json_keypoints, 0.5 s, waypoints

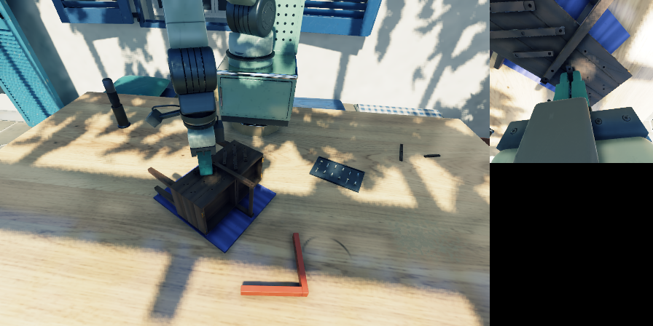R 433 -80 136, 0 0 -100, 94 33 0, 8. Camera 816 61 502, -74 -9 -66, -14 99 1
{"arm": {"points": [432.8, -79.5, 256.2, 420.0, -84.3, 136.2, 446.0, -75.1, 136.2]}}

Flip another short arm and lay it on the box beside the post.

{"arm": {"points": [432.6, -79.4, 250.1, 420.8, -83.9, 130.1, 445.1, -75.2, 130.1]}}
